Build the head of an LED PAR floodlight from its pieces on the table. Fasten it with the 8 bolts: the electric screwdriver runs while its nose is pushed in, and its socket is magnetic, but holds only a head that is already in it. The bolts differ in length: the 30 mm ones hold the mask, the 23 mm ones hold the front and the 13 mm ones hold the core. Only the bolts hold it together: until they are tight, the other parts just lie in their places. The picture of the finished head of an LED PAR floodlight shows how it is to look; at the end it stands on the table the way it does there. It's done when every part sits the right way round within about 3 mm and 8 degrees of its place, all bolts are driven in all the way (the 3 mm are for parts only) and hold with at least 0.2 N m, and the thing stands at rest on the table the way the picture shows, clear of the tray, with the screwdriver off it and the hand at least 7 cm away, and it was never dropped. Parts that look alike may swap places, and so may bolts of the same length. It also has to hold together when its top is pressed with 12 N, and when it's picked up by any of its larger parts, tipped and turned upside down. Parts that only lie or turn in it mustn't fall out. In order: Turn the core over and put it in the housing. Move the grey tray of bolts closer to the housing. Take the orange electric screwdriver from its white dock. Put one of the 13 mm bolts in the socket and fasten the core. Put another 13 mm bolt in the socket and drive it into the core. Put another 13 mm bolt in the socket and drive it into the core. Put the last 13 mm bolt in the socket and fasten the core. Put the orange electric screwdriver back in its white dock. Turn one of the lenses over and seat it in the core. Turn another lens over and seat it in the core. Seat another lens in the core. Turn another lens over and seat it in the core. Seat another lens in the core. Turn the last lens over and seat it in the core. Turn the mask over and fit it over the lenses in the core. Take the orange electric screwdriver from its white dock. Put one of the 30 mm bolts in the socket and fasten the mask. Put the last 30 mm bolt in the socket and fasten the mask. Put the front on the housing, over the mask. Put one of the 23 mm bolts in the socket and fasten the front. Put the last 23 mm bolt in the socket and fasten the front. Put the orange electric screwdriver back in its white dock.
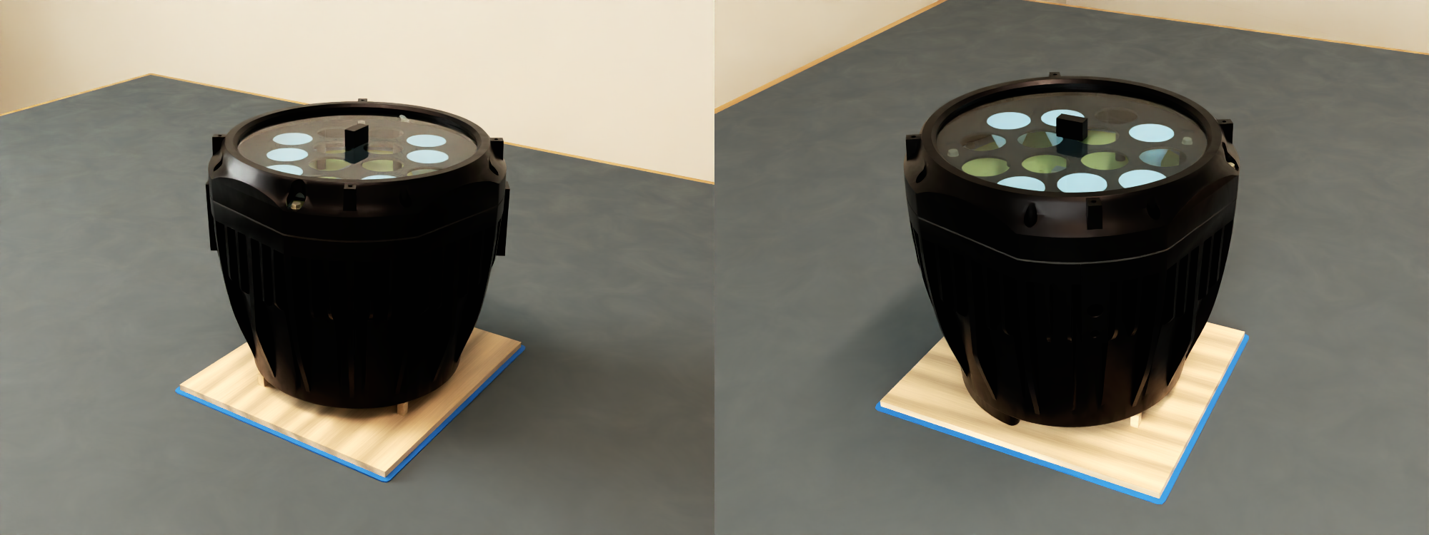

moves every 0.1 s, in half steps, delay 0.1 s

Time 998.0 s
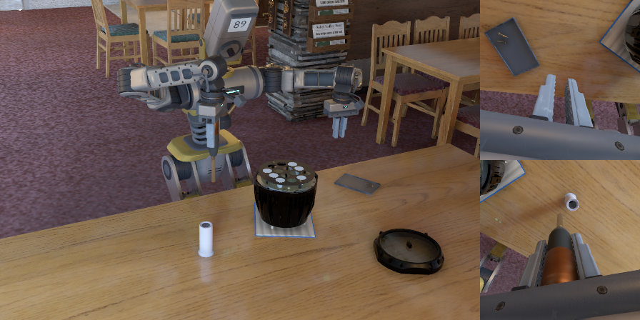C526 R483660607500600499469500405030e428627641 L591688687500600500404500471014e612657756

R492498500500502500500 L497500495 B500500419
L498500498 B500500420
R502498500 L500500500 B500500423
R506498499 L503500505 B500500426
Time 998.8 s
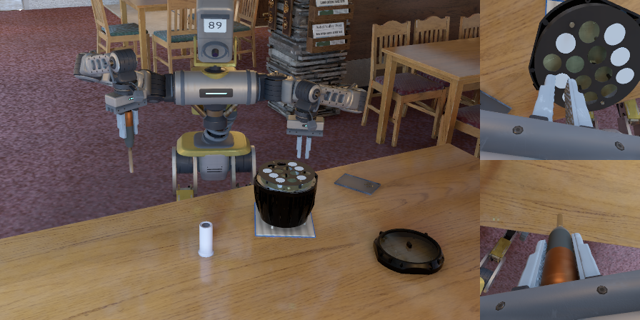C526 R422660622500600499431500428030e386627680 L555688646501600501401500516014e602657694

R527498489500494500500e525490488 L521500516500494500500 B500500458
R531498486500494502500 L525500517500494500500 B500500466
R532496484500494502500 L527500517500492502500 B500500475
R534498482500492500500 L529500518500492502500 B500500484
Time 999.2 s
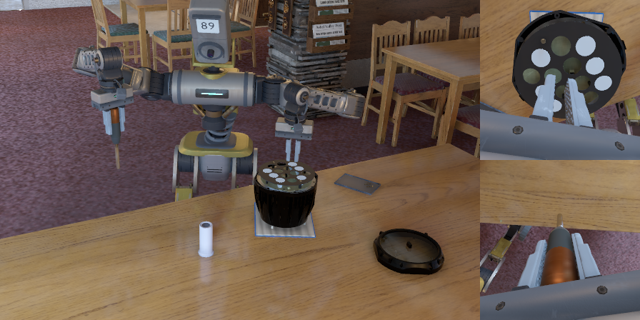C526 R415660625499600500426500432030e385625688 L549688642500600500402500522014e600658687

R536498482500490500500 L529500518500492500500
R534498482500492500500 L527500517500492500500
R527500485498494500500 L523500517500494500500
R516500491498496500500 L514500511500496500500
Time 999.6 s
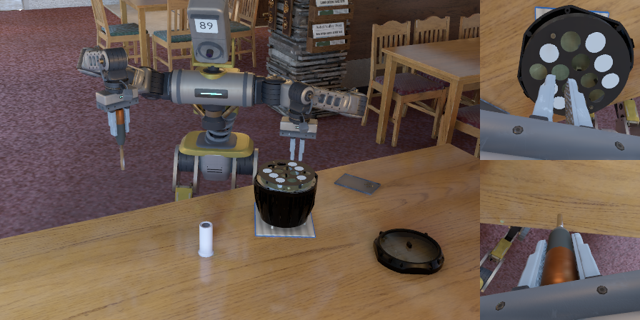C526 R421660622500600500430500429030e389625684 L554688645500600500402500518014e603658691

R507498497
L502500500
hold
hold
hold
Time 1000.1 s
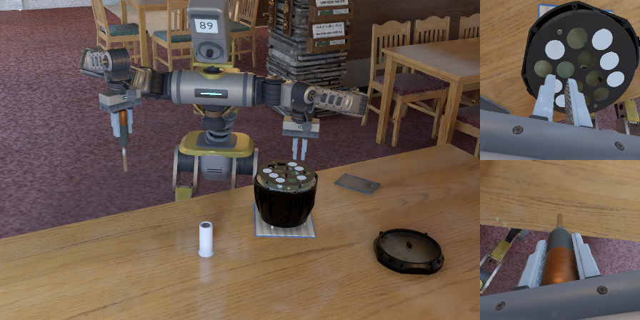C526 R422660622500600499430499428030e390625684 L554688646500600500401500517014e603658692

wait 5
L507498497498500500500
L518498491496498499500
L534496482494496501500
L550498473490494500500
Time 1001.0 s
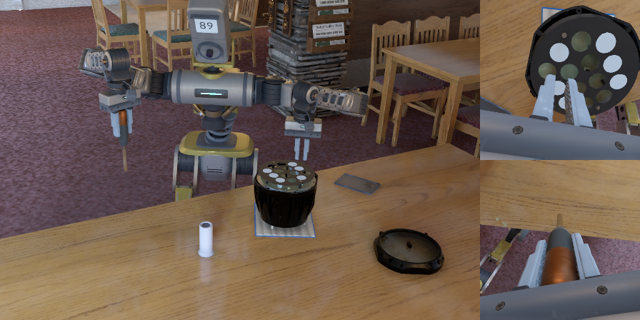C526 R422660622500600499430499428030e390625684 L557688644500600499401500516014e604658693

L566502464486492499500
L580506454482490499504
L589512450480488498500
L593516448480488498500
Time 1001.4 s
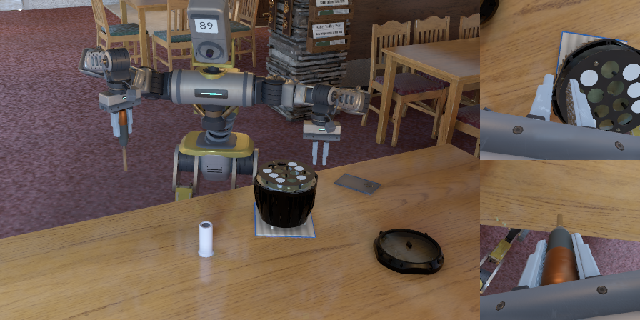C526 R422660622500600499430499428030e390625684 L574689634501599486400502508018e608659701

L595522451480488500500
L595526451480490500506
L592532452480490498500
L590536452480488498500
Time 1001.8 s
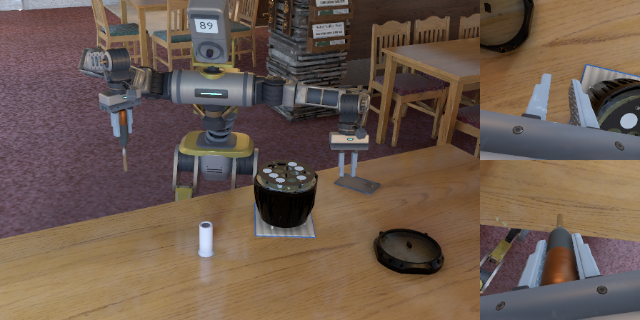C526 R422660622500600499430499428030e390625684 L595695623503596472400503500024e610661707

L590538454480488498500
L590540456480490500500
L590544456480490500500
L586548455480490498500
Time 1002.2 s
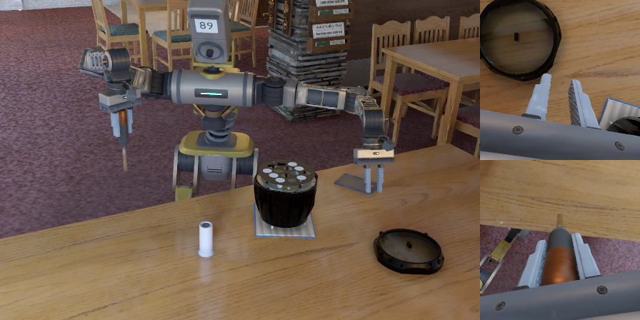C526 R422660622500600499430499428030e390625684 L614703614505591459400502491024e610662708

L579554456480490498500
L575560457482490499500
L568560462484490499500e489512471
Re500500500 L557558468486492499500
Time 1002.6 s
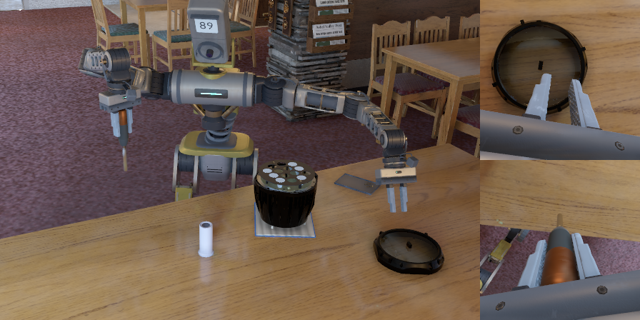C526 R422660622500600499430499428030e390625684 L631716605509585448401501484024e608666703

L541550477490494500500e490516476
L527542485494496501500
L514524490
L504520499
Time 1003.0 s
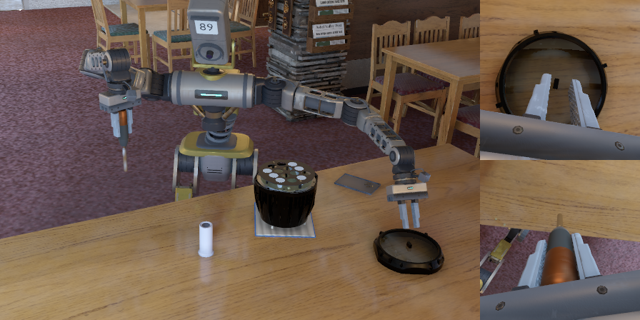C526 R422660622500600499430499428030e390626684 L637724601511582444402500481024e607669699

L498510498
hold
hold
hold
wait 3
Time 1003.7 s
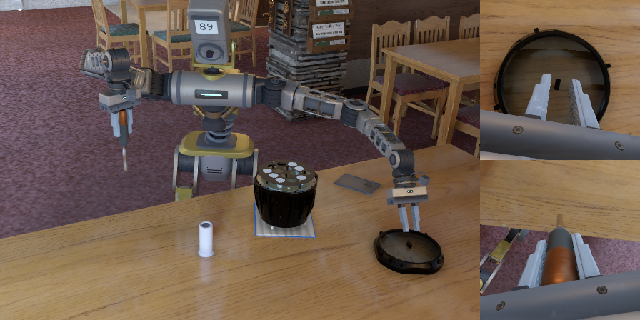C526 R422660622500600499430499428030e390626684 L637726601511582444402500481024e606669699

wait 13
L500502502
L499508504
L499514506
L496524511
L495530513
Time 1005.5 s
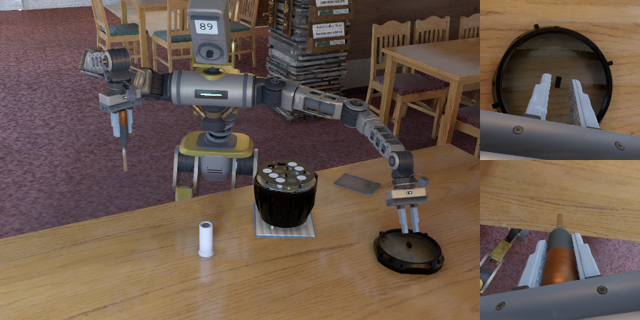C526 R422660622500600499430499428030e390626684 L637729602511582444402500481024e607670700

L497532507
L500528498
L501526492
L500520488
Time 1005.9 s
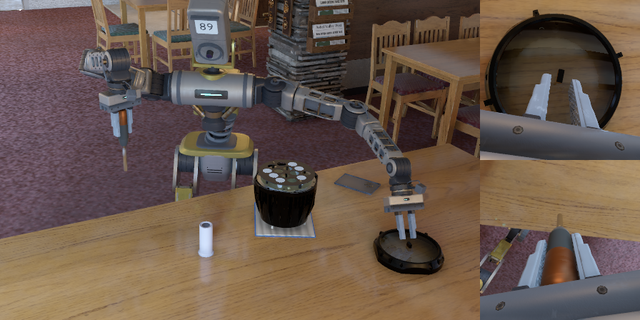C526 R422660622500600499430499428030e390626684 L637734603511582444402500481024e607671700

L502516490
L499512494
hold
hold
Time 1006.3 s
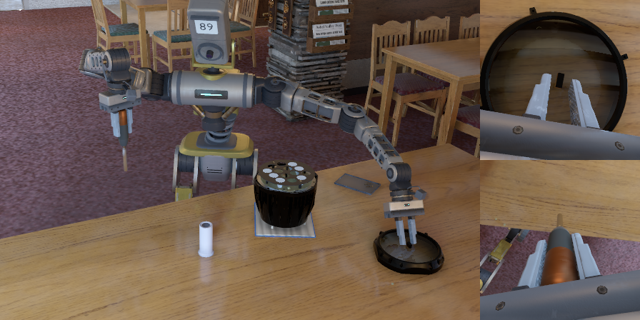C526 R422660622500600499430499428030e390626684 L637738601511582444402500481024e605673697

hold
hold
L500500498500500500476
hold
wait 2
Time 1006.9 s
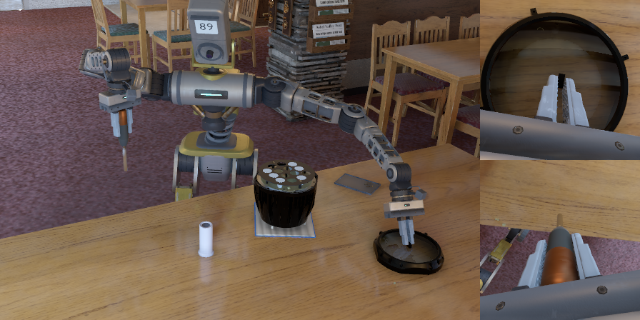C526 R422660622500600499430499428030e390626684 L637738601511582444402500481007e605673696

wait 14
L498494500
L496488499
L498474502500504500500
L497460506498508500500
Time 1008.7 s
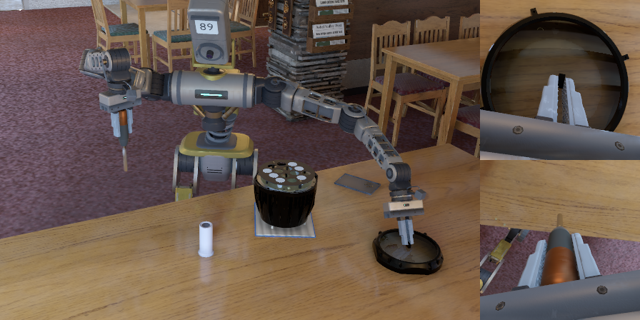C526 R422660622500600499430499428030e390626684 L636737601511583445402500481008e605673697

L489448514498516500500
L480444521498526500500
L471446527498538500500
L464456532500548500500
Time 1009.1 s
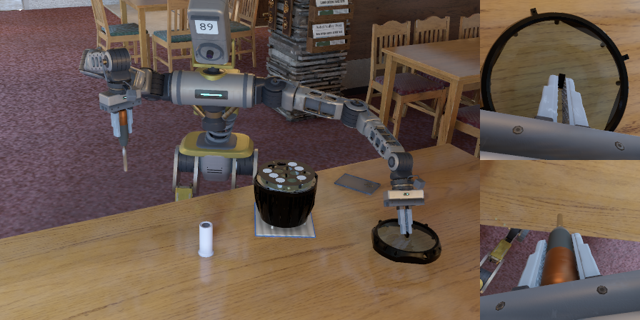C526 R422660622500600499430499428030e390626684 L633726604502582443400500497008e608668704

L458472539500554500500
L455486544500558500500
L455500546498560500500
L457514545498558500500
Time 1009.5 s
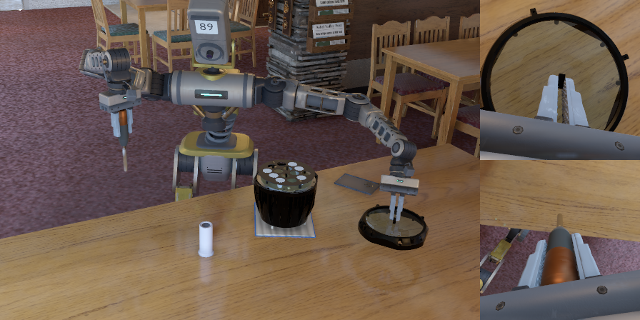C526 R422660622500600499430499428030e390626684 L624722613479582448407500538008e610667709

L462530542500552500500
L469540535500544500500
L477542526500534500500
L484540519500524500500
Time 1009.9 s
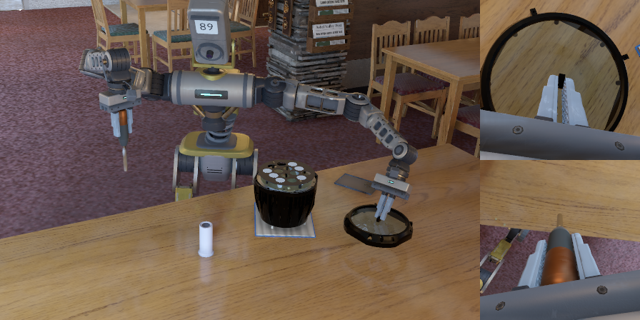C526 R422660622500600499430499428030e390626684 L616729621461582458428501569008e610669709

L490536512500514500500
L497528506
L500518502
L500510502
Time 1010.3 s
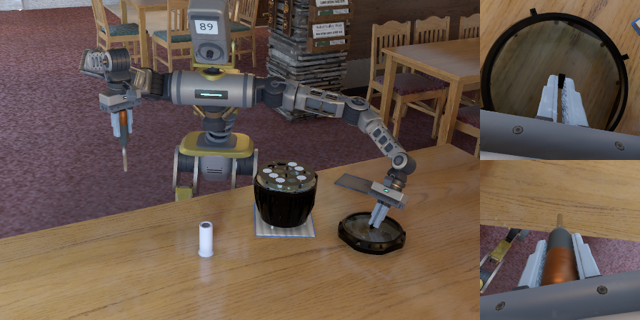C526 R422660622500600499430499428030e390626684 L614736623458582462434501575008e609671707

hold
L500500502
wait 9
L498504502500502500516
hold
